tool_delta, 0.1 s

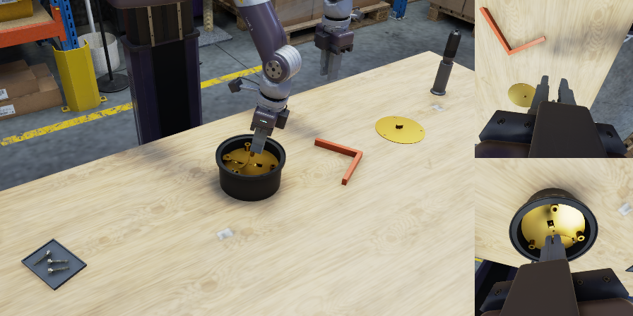R 48 645 866, -19 98 5, -26 0 -97, 2. L 242 566 1086, 0 100 -1, -49 1 87, 20. Base. Camera 1517, 0 62 79, 100 0 0

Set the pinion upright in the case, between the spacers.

R502500506500498500498 L500500500
